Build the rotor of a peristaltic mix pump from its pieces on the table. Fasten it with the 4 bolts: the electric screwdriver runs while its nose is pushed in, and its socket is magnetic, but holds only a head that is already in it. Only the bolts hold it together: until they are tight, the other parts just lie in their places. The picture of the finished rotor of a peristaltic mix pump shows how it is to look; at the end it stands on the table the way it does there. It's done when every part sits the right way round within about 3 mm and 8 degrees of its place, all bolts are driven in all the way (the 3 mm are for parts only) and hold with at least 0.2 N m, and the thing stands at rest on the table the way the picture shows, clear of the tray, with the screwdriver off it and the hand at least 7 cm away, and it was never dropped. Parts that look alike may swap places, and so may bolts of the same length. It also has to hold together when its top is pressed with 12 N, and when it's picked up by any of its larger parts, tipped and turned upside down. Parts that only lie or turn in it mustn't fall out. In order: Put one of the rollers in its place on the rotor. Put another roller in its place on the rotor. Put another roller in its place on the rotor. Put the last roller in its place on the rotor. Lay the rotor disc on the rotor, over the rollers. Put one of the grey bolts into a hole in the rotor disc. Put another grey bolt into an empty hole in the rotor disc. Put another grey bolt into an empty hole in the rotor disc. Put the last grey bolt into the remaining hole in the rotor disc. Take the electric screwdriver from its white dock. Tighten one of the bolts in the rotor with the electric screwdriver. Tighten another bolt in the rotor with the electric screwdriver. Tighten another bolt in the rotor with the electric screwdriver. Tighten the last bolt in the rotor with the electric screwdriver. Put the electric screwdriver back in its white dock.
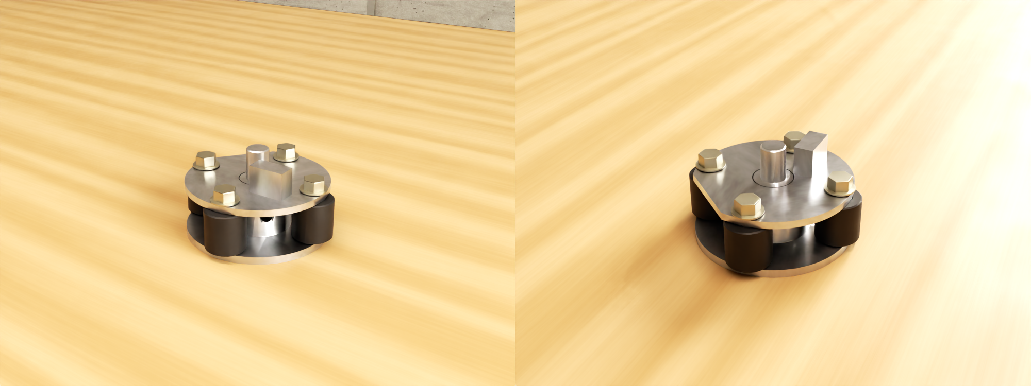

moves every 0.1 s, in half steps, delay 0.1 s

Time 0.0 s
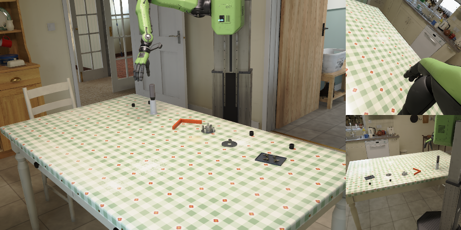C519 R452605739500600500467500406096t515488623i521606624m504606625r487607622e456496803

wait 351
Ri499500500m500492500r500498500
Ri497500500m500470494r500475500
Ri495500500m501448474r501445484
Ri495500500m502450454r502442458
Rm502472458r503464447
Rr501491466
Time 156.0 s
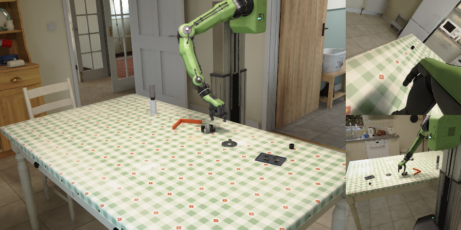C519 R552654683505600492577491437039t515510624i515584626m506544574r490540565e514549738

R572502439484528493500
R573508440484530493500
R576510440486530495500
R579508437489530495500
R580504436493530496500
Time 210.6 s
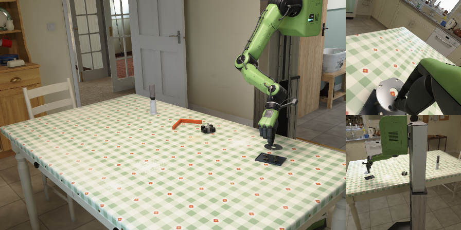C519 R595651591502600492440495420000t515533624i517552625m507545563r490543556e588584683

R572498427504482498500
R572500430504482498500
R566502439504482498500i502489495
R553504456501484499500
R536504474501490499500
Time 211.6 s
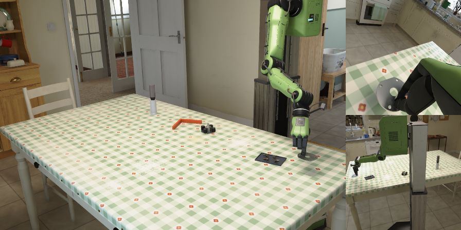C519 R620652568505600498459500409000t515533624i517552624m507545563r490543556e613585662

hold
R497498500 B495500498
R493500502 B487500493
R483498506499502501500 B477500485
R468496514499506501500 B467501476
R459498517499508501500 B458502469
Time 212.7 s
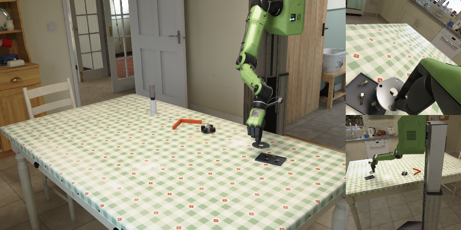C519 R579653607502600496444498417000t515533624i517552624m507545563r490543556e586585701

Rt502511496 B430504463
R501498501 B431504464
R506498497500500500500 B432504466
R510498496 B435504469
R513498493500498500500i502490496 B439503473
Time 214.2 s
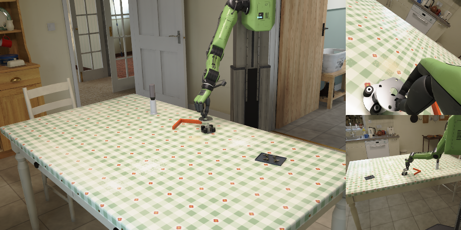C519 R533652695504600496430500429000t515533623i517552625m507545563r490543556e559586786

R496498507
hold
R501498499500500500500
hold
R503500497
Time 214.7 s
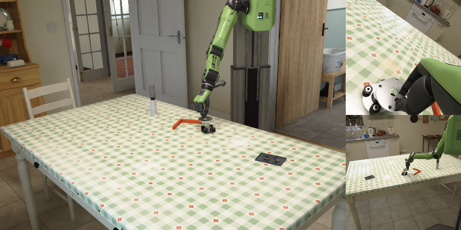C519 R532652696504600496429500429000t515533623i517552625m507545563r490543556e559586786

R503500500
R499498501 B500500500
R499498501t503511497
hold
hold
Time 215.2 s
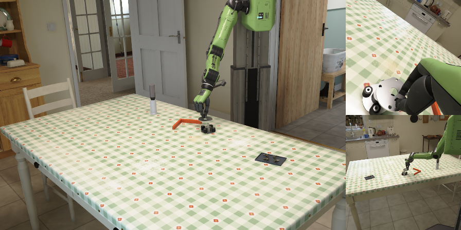C519 R532652696504600496429500429000t515533624i517552625m507545563r490543556e559586786

hold
hold
hold
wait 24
R501500499
R510508490496496499500
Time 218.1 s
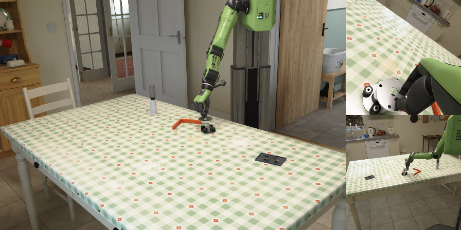C519 R532652696504600496429500429000t516533624i517552625m507545563r490543556e559586786

R518518481493492499500
R515524484494492497500
R510524490
R504524496499496499500
R500518500
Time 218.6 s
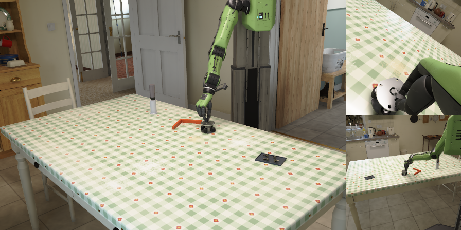C519 R535658692506600492433498426000t516533624i517552625m507545563r490543556e562585782

R499512501
R500504500
hold
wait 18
R500500500500498500500
R501500499503496503500
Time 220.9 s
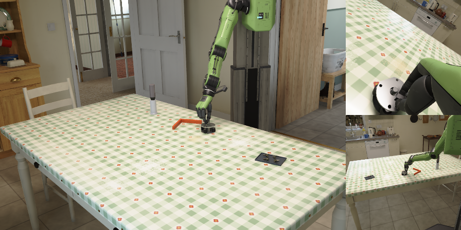C519 R535660692506600492434498425000t516533624i517552625m507545563r490543556e562585782

R501500496506496503500
R501500496507496501500
R501500496509496503500
R501500496509496503500
R501500496506496503500
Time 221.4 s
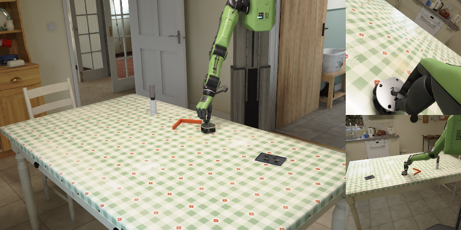C519 R535660692504600497436501423000t516533624i517552625m507545563r490543556e563583779

R500502500
R499502501501498501500
R499502501
R500502503
R500502503499502499500
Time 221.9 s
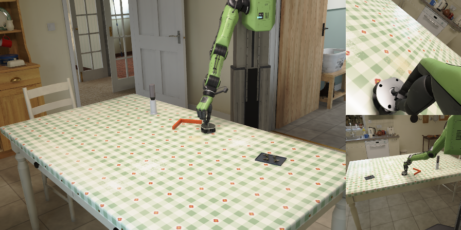C519 R534660691503600501438502421000t516533624i517552625m507545563r490543556e564582776

R500500503496502499500
R500500503496502499500
R500500503496504499500
R500502503494504497500
R500502503493502499500
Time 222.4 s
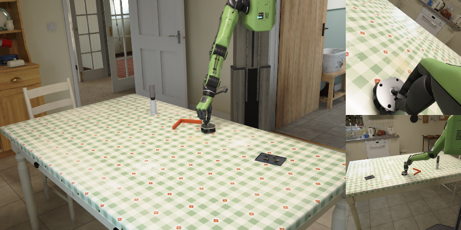C519 R534661692504600497436500423000t516533624i517552625m507545563r490543556e563584779

R500502503494502497500
R500502503496502499500t501511496
hold
R500502500
hold
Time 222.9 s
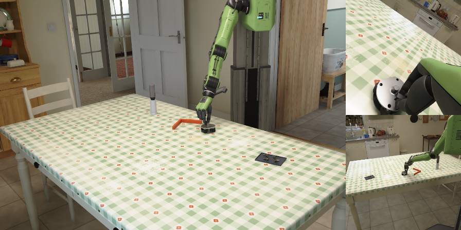C519 R534661692505600493435498424000t516533623i517552625m507545563r490543556e563584780

R501502499
hold
hold
Rt502511497
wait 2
R500500500
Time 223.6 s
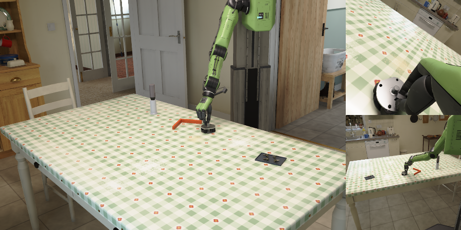C519 R534662692505600493435498424001t516533624i517552625m507545563r490543556e563584780

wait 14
Rt502509498i501492497
Rt500503499i500497499
Rt500499500i500501500
Rt500498500i500502500
Rt500498500i500502500
hold
hold
hold
hold
hold
hold
hold
Rt501499500
hold
Rt501498500
hold
Rt500499500
hold
hold
hold
Rt499500500
hold
hold
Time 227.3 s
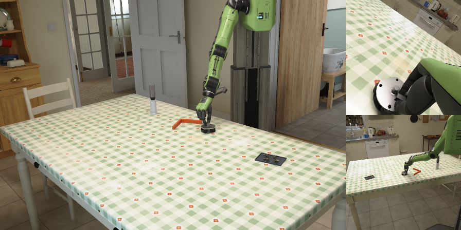C519 R534662692505600493435498424005t516530623i517555625m507545563r490543556e563584780

Rt500501500
hold
hold
hold
hold
Ri500501499
hold
Ri500501500
Ri500500501
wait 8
Ri500499499
hold
hold
Ri500501500
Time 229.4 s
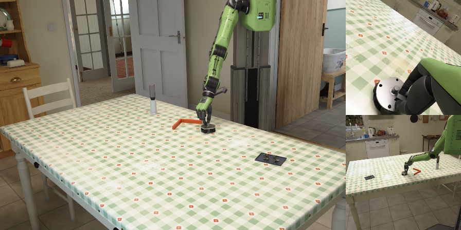C519 R534662692505600493435498424004t516530623i517555624m507545563r490543556e563584780

Ri500501501
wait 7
Ri500499499
hold
hold
Ri500501500
hold
hold
hold
hold
hold
hold
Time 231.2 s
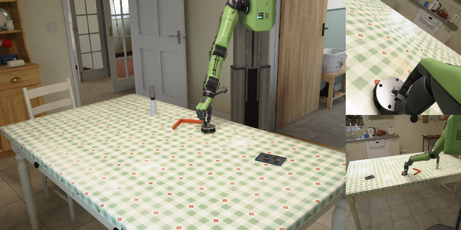C519 R534662692505600493435498424005t516530623i517555624m507545563r490543556e563584780

hold
Rt500499500
hold
hold
hold
Rt500500501
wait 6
Rt500500499
hold
hold
Rt500499500
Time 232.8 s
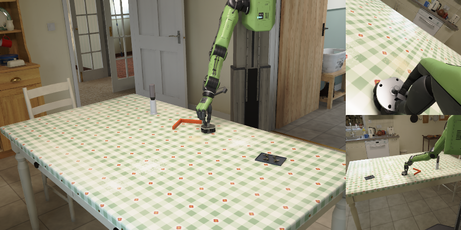C519 R535662692505600493435498424005t516530623i517555624m507545563r490543556e563584780

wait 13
Rt500500501
hold
hold
hold
hold
Rt500500499
hold
hold
hold
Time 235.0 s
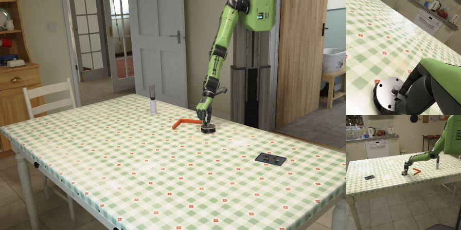C519 R535662692505600493435498424004t516531623i517555624m507545563r490543556e563584780

hold
Rt500501500
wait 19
R500494500
R499480501500504500500
R492470506503508500500t500497500i499502500
R481466517507512501500i499503501m500500501r500500501
R465470533513518501500t500499501i499507501m500500502r500498505
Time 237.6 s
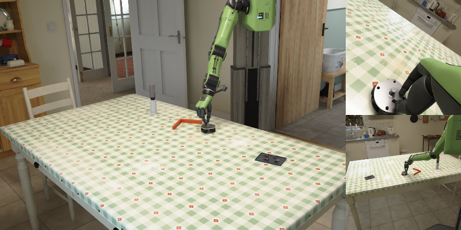C519 R534658693505600494433499426005t516530623i517556624m507545563r490543556e562585782

R452484554520522502500t499501501i499506501m500499507r500499505
R444498568524524504500m500499504r500499505
R444508579526524505500i499502500m500499506r500499505
R447510582526526505500m500500505r500499505
R451508586526526505500m499500505
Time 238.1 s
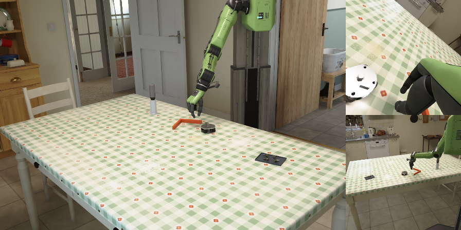C519 R521655708503599511419508441009t515530624i516563625m507544569r490541562e554584788

R453504585526526505500i500501500
R454502586526526505500
R456498587526526508500
R460498589526526508500t500499500
R461494590526526508500
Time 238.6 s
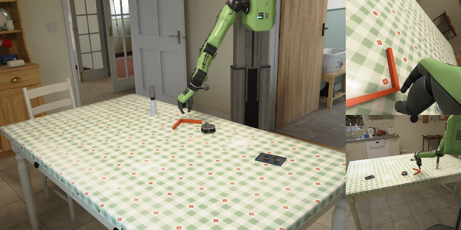C519 R507656734503594535406515469009t515530624i515565625m506544574r490540566e547582794

R464494593526526508500
R466492591524524509500
R468490589523524511500
R474488577521520509500
R482490557516514507500
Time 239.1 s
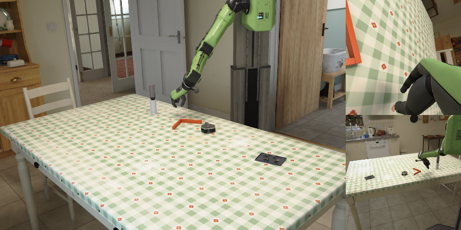C519 R499654757505585552401511492010t515529624i515565625m506544574r490540566e543581799

R490494534510510504500
R496496516
hold
hold
hold
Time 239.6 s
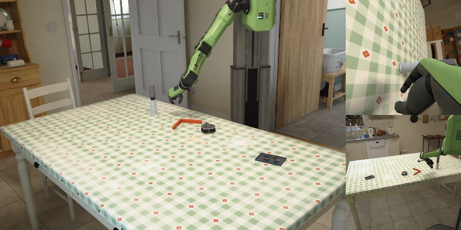C519 R496653765507581558400508501010t515529624i515565625m506544574r490540566e542581801

hold
R500500500
R501500499 B506500504
R504498493499498499500 B514500509
R511498483499496499500 B523500515
R514498477499496499500 B530501521
R515496478500496497500 B538501526
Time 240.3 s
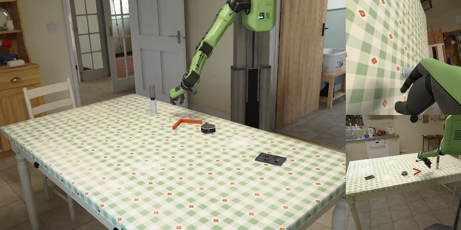C519 R499652756505582558400509497010t515529624i515565625m506544574r490540566e543581793

R515494481498494496500 B545501530
R512496484 B552502534
R512498484499496499500 B557502538
R512498484499496499500 B562502540
R510498490 B566502543
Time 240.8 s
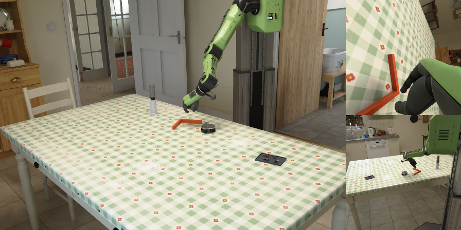C519 R518651711498582557403511481010t515529624i515565625m506544574r490540566e555581757

R510498490499498499500 B569503546
R510498490 B570503546
R508498494500498500500 B571503546
R503498500 B570503546
R501498501500500500500 B569503546
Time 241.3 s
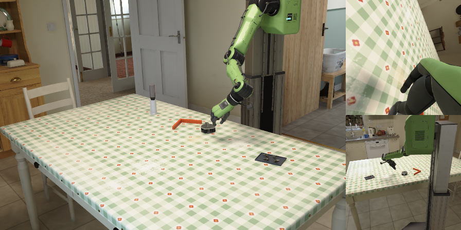C519 R551651654489583555408512462010t515529624i515565625m506544574r490540566e578581707

R500500503 B566503543
R497500506 B563503541
R494500506501502501500 B558502537
R490500507500502503500 B552502533
R486500509500504503500 B546502530
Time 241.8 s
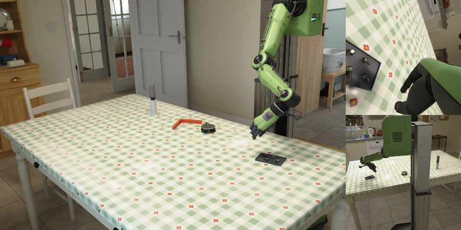C519 R588651609480582553415512449010t515529624i515565625m506544574r490540566e606581666

R488500510 B539501525
R485502510500504503500 B531501519
R480504512500504503500 B523501515
R480502509500504503500 B515501510
R479502510499504504500
